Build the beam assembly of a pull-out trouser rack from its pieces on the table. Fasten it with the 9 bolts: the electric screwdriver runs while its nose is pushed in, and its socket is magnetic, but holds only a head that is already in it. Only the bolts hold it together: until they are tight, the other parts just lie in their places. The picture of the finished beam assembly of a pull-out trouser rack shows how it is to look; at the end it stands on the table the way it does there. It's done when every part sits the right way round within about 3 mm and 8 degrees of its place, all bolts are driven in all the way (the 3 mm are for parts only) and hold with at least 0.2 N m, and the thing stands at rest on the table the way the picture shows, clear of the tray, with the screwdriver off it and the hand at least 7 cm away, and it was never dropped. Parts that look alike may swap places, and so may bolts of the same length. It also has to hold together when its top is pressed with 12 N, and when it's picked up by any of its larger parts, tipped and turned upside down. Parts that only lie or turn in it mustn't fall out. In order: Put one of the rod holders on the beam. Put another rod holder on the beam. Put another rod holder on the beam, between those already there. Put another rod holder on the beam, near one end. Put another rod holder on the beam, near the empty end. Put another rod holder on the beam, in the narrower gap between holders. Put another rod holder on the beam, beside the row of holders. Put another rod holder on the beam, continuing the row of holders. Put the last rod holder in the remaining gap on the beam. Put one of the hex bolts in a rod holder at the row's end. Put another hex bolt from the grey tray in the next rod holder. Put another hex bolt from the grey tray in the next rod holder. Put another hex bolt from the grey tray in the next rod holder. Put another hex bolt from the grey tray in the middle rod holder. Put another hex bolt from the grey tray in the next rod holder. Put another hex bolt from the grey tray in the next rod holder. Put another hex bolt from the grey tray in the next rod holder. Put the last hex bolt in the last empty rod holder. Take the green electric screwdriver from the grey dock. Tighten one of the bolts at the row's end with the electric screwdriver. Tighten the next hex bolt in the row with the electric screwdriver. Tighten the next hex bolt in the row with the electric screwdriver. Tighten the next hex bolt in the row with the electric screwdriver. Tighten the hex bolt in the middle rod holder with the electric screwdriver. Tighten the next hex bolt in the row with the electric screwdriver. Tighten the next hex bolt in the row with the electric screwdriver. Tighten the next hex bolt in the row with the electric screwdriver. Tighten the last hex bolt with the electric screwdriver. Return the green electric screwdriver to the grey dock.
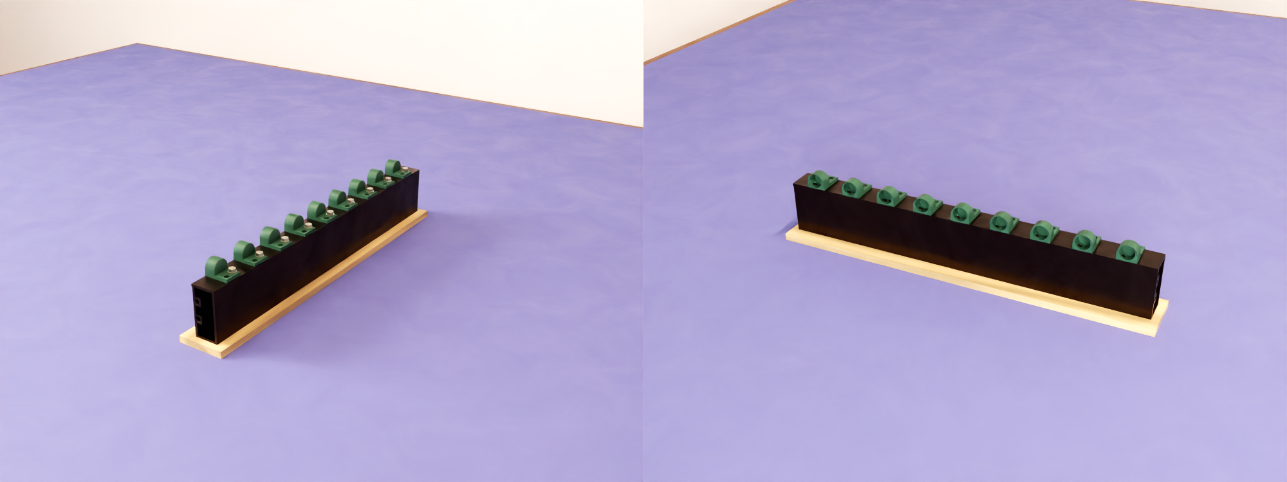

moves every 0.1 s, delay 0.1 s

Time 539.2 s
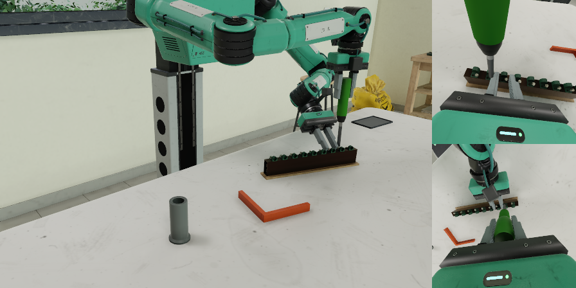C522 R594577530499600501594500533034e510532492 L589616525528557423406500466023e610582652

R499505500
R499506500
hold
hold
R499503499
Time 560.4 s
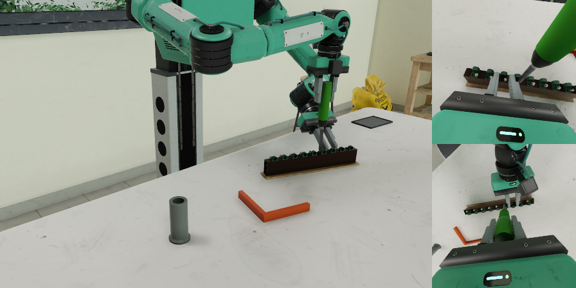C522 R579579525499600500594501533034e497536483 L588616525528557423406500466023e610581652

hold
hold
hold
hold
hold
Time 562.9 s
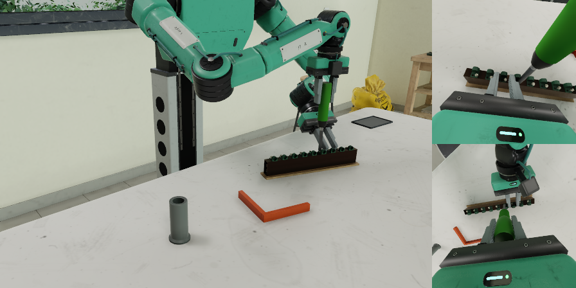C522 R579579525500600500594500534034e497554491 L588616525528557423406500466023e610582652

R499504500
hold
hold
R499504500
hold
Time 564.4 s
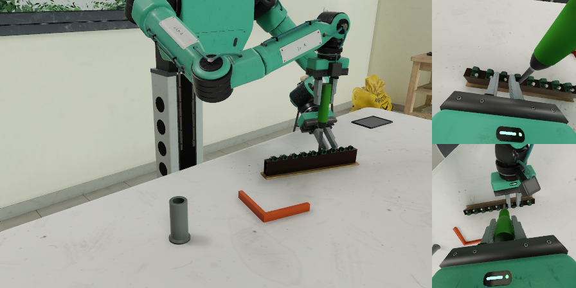C522 R579580525500600500594500534034e497554491 L588616525528557423406500466023e610582652

R499504500
hold
hold
hold
R499505501
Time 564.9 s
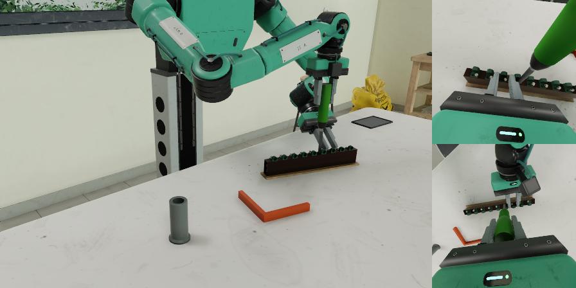C522 R579580525500600500594500534034e497554491 L588616525528557423406500466023e610582652

hold
hold
R499504500
hold
R499505500
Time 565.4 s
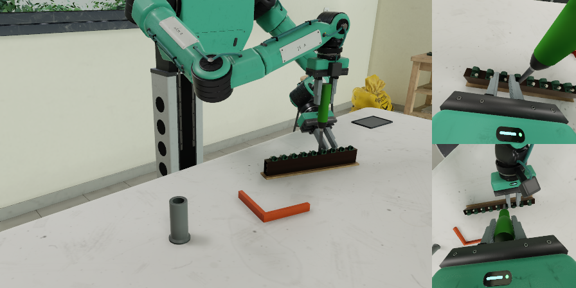C522 R579580525500600500594500534034e497554491 L588616525528557423406500466023e610582652

hold
hold
hold
hold
hold
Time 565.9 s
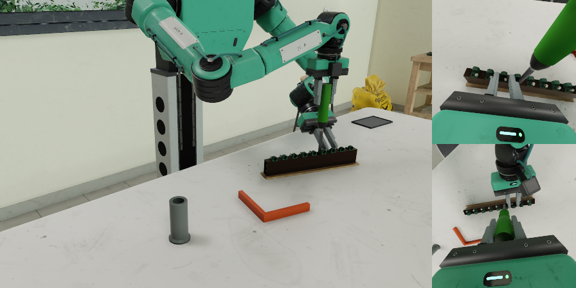C522 R579580525500600500594500534034e497554491 L588616525528557423406500466023e610582652

hold
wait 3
R499504501
R499498501e500494497
R499491500e501484492
R498489500e500481490
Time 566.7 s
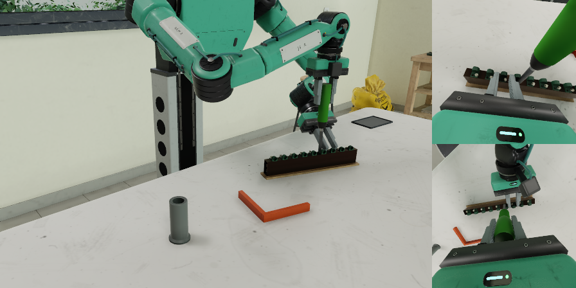C522 R579579525500600500594500534034e497553491 L588616525528557423406500466023e610582652

R496488499e498483491
R490490497e493484488
R484493495e488483485
R482497494e485483484
R484498494e486482485
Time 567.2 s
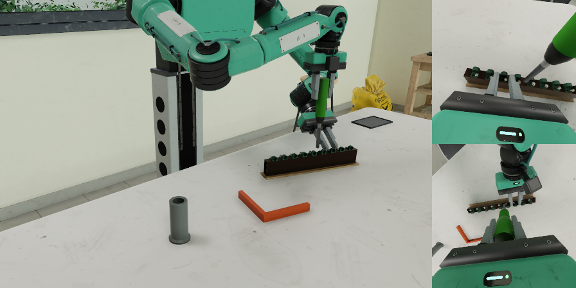C522 R575576524500600500594500534034e494544484 L589616525528557423406500466023e610582652

R489500496
hold
hold
hold
hold
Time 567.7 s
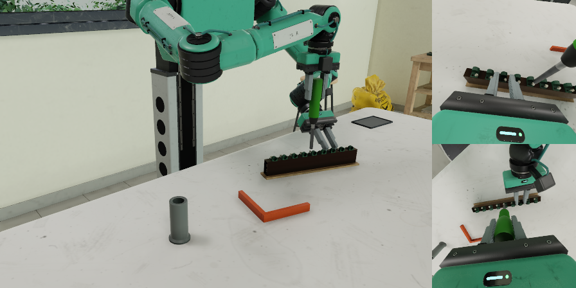C522 R571576522500600501594500534034e490540480 L588616525528557423406500466023e610582652

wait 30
R499500501
R498503501
R498505501
R499505500
R499505500
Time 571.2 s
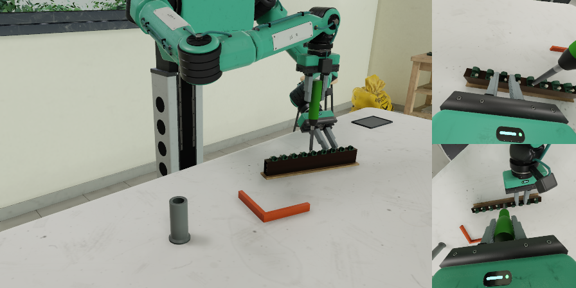C522 R571577522500600500594500534034e490541481 L589616525528557423406500466023e610582652

R499506500
hold
hold
hold
R499504501
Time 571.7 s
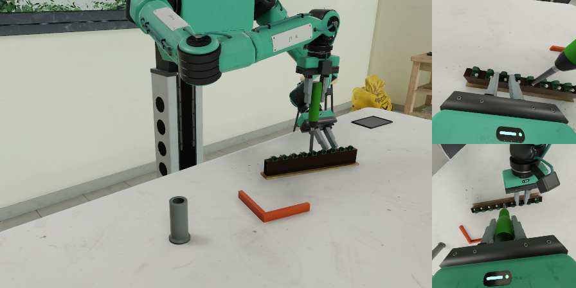C522 R571578522500600500594500534034e490541481 L588616525528557423406500466023e610582652

hold
hold
R498504500
hold
hold
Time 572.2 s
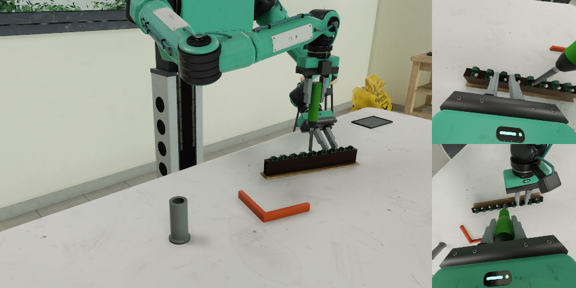C522 R571578522499600500594501534034e490541481 L588616525528557423406500466023e610582652

R500505499
hold
R500504501
hold
hold
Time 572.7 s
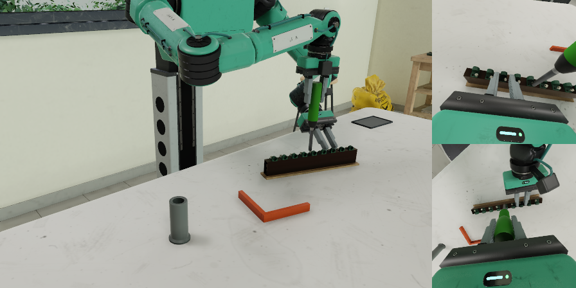C522 R571578522500600501594499534034e490542481 L588616525528557423406500466023e610582652

hold
hold
hold
R498505501
hold
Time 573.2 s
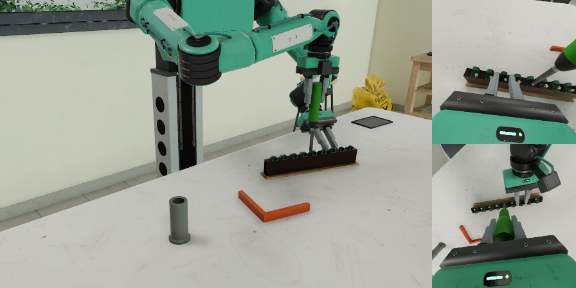C522 R571578522499600500594501534034e490541481 L588616525528557423406500466023e610582652

hold
R499504498
hold
hold
hold
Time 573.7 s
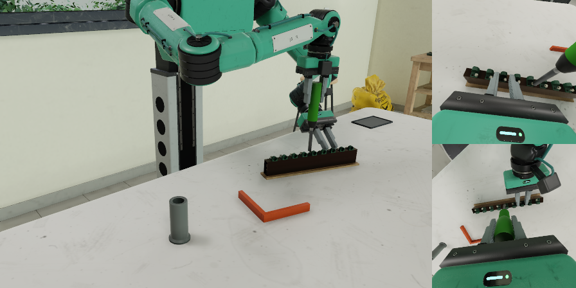C522 R571578522499600501594501534034e490542481 L588616525528557423406500466023e610582652

hold
R500505501
hold
hold
R499504501
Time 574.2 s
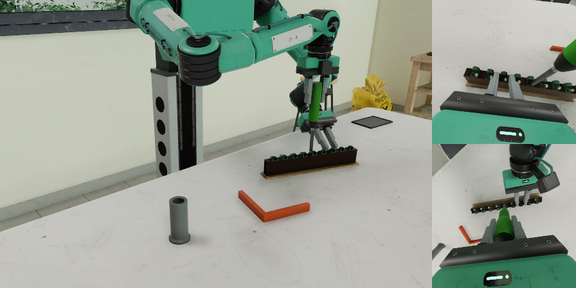C522 R571578522500600500594501534034e490541481 L588616525528557423406500466023e610582652

hold
R499504498
hold
hold
hold
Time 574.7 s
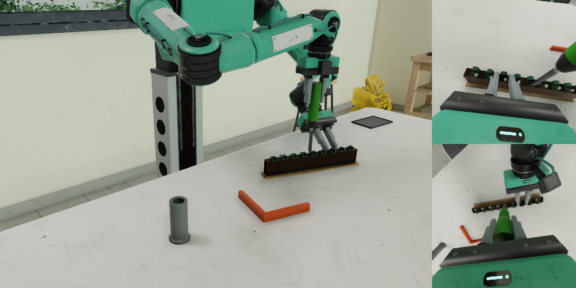C522 R571578522499600501594501534034e490542481 L588616525528557423406500466023e610582652

Re504564533
hold
hold
hold
R499504500
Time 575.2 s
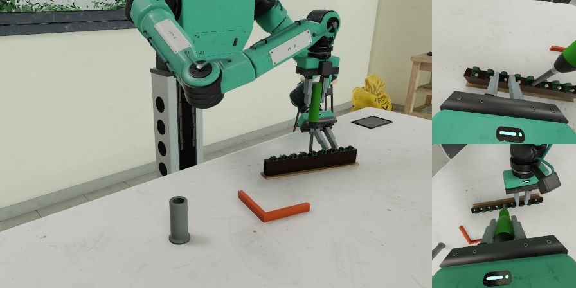C522 R571579522499600500594501534034e491557489 L589616525528557423406500466023e610582652

R499504500
R499504500
R499504500
hold
R499504500
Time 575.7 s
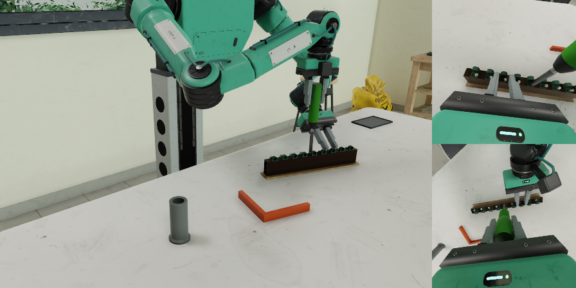C522 R571579522500600500594500534034e491558489 L588616525528557423406500466023e610582652

hold
R499504501
R499505501
hold
R499504500
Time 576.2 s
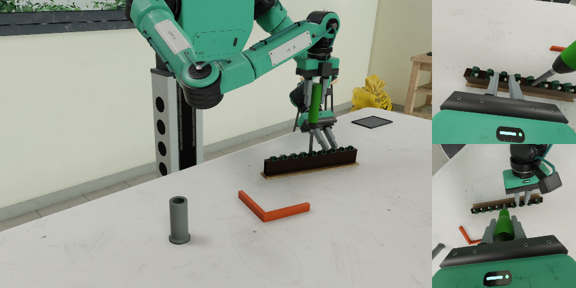C522 R571580522500600500594500534034e491558489 L588616525528557423406500466023e610582652

hold
R499504500
hold
R499505500
hold
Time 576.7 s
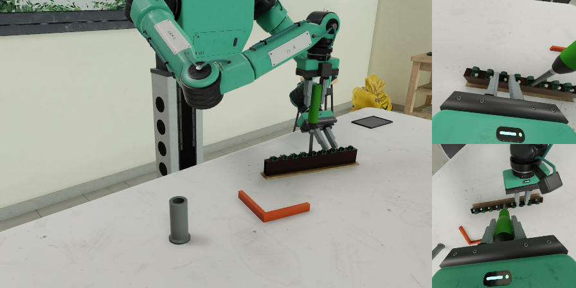C522 R571580522500600500594500534034e491558489 L588616525528557423406500466023e610582652

hold
hold
hold
hold
hold
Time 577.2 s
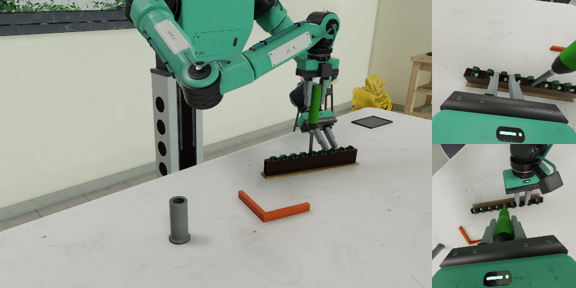C522 R571580522500600500594500534034e491558489 L588616525528557423406500466023e610582652

hold
hold
R499505501
hold
hold
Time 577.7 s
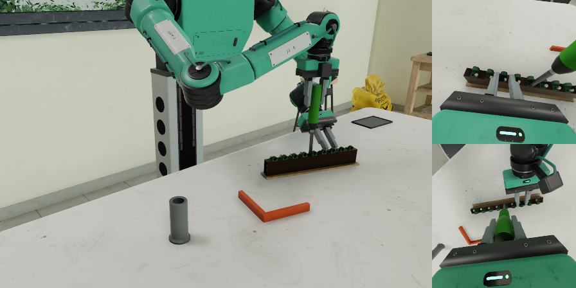C522 R571580522500600500594500534034e491558489 L588616525528557423406500466023e610582652

hold
R499504500
hold
hold
R499505500
hold
hold
hold
R499504500
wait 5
Re501521515
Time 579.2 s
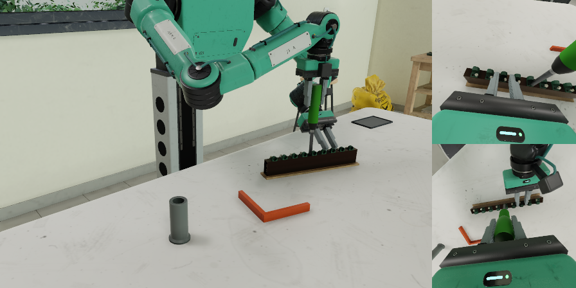C522 R571580522500600500594500534034e491558489 L588616525528557423406500466023e610582652

R500501501
R500494501e502499500
R499490500e500484489
R496489499e498485489
R491489498e494486488
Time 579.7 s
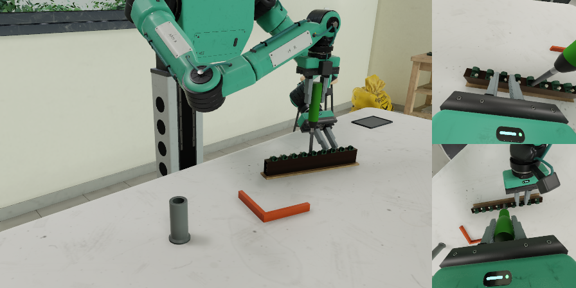C522 R571578522499600500594500534034e492559491 L589616525528557423406500466023e610582652

R485492496e488485484
R483496495e485484482
R483498494e484483483
R488500496e488487488
R494499498
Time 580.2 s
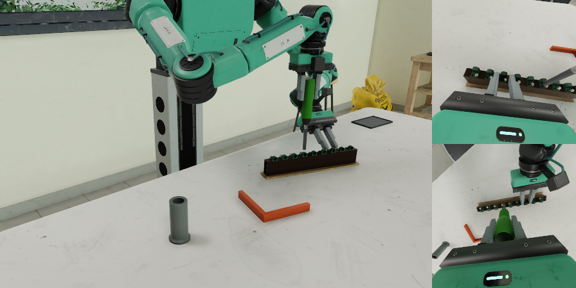C522 R565576520500600500594500534034e486552483 L588616525528557423406500466023e610582652

hold
hold
hold
hold
hold
hold
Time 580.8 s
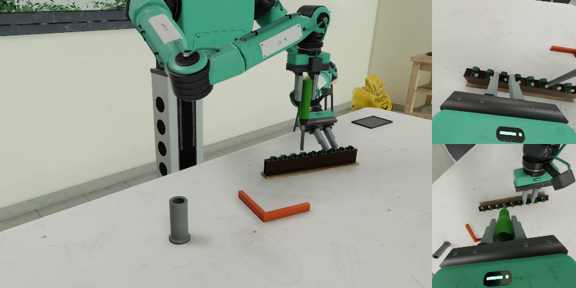C522 R563576520500600501594500534034e484550481 L588616525528557423406500466023e610582652

hold
hold
hold
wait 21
R498500500
R498503500
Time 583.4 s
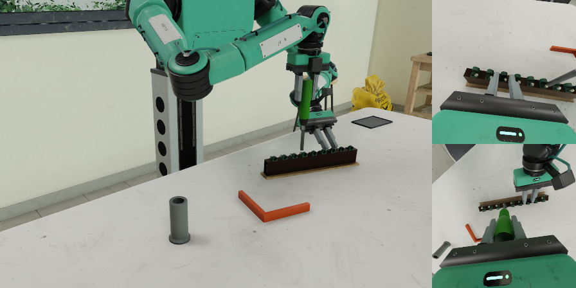C522 R563576520500600501594500534034e484550481 L588616525528557423406500466023e610582652

R498505500
R498505500
R499505500
R499506500
hold
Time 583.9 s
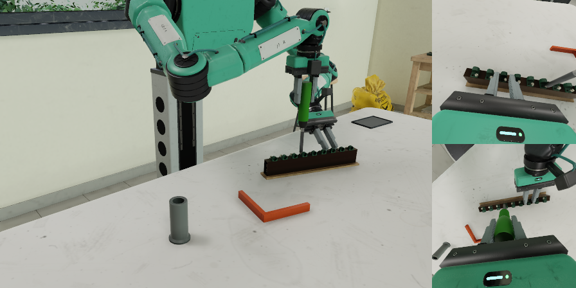C522 R563578520500600500594500534034e483551481 L588616525528557423406500466023e610582652

hold
R499503500
R499504500
hold
R499504501
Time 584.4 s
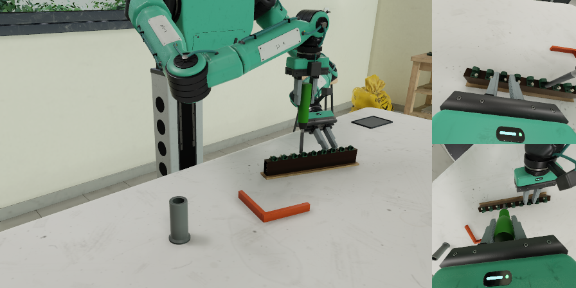C522 R563579519500600500594500534034e483552482 L588616525528557423406500466023e610582652

hold
R499504501
R499504500
hold
R499504500
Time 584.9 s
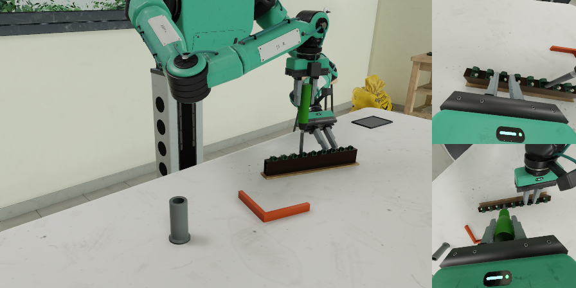C522 R563579520500600500594500534034e483552482 L588616525528557423406500466023e610582652

hold
R499504501
R499505501
hold
R499504500
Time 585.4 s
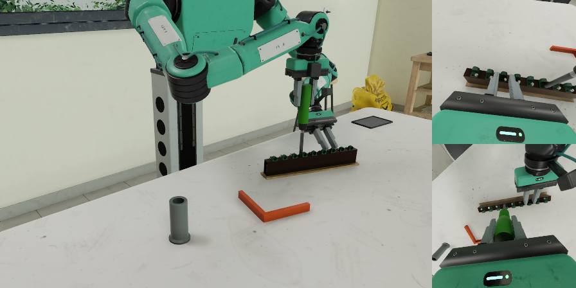C522 R563579520500600500594500534034e483552482 L588616525528557423406500466023e610582652

hold
R499504500
hold
R499505501
hold
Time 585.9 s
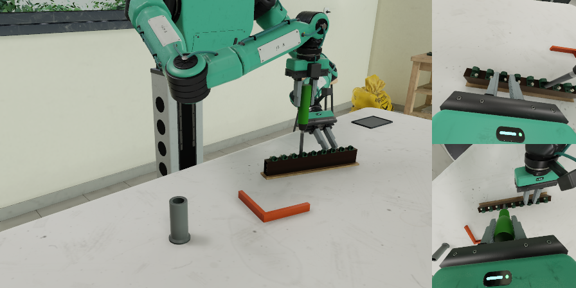C522 R563580519500600500594500534034e483552482 L588616525528557423406500466023e610582652

hold
R499504500
hold
hold
R499504501
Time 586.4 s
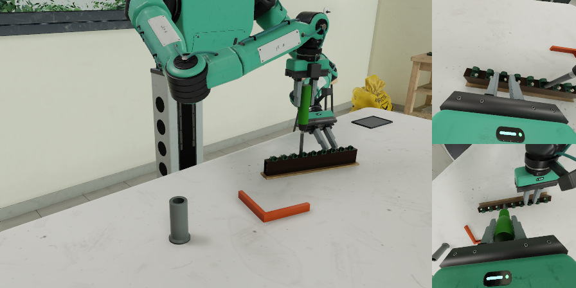C522 R563580519500600500594500534034e483552482 L588616525528557423406500466023e610582652

hold
R499504500
hold
hold
hold
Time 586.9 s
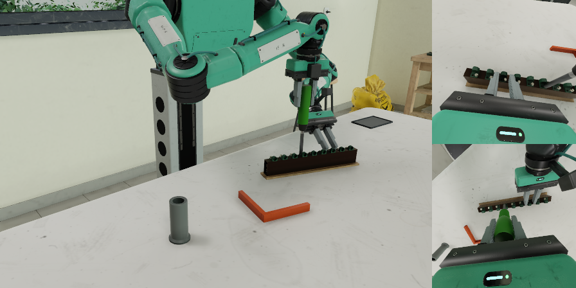C522 R563580519500600500594500534034e483552482 L588616525528557423406500466023e610582652

hold
hold
R499503501
R499497501e500490496
R498490500e500480491
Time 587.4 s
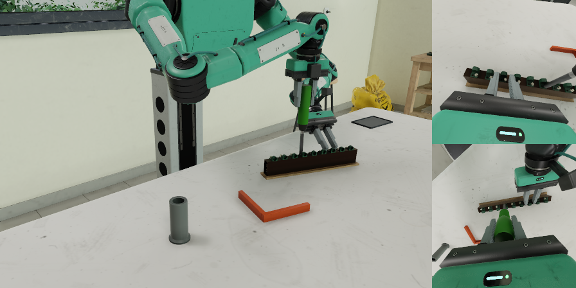C522 R563579520500600500594500534034e483551481 L588616525528557423406500466023e610582652

R497489499e499480491
R494489499e497483492
R489491497e491482490
R484494495e486480487
R483497495e484479487
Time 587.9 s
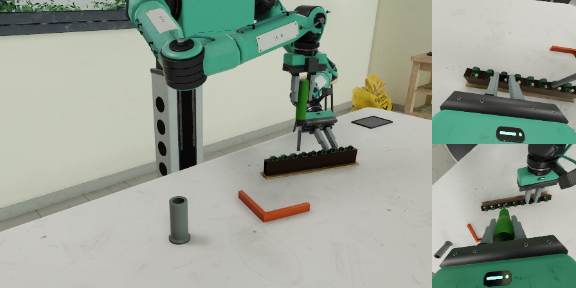C522 R559575518500600500594500534034e479541476 L588616525528557423406500466023e610582652

R485499495e486482489
R491499497
hold
hold
hold
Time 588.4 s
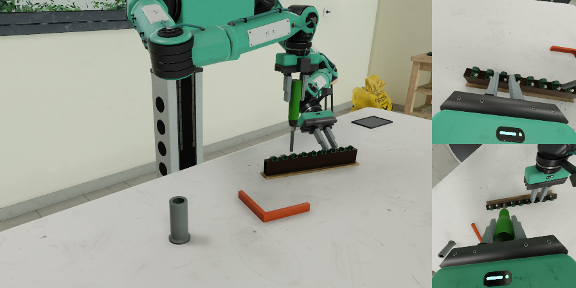C522 R555576517500600501594500534034e475536473 L588616525528557423406500466023e611582652

hold
R499499500
hold
hold
hold
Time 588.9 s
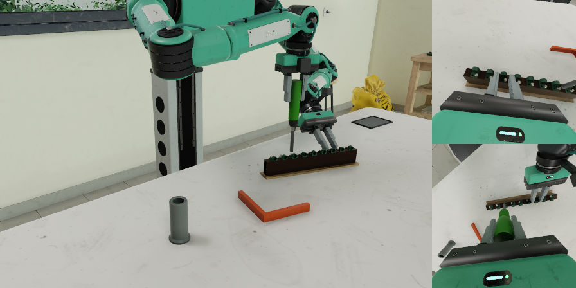C522 R555576517500600501594500534034e475536473 L588616525528557423406500466023e610582652

hold
hold
hold
hold
hold
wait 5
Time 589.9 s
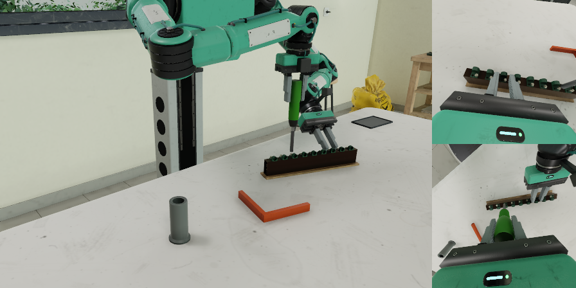C522 R555576517500600501594500534034e475536473 L588616525528557423406500466023e610582652

hold
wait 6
R499499501
R499502501
R499504501
R499505501
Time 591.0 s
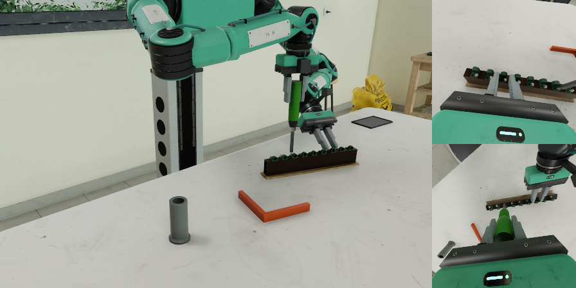C522 R555577517500600501594500534034e475537473 L588616525528557423406500466023e610582652

R499505500
R499505500
R499504500
R500504501
hold
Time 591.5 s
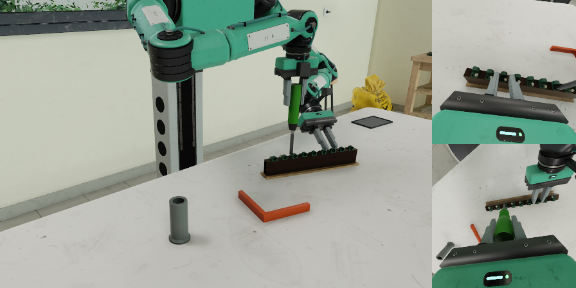C522 R555579517500600500594500534034e475538473 L588616525528557423406500466023e610582652

R499503500
R499503500
R499504500
hold
hold
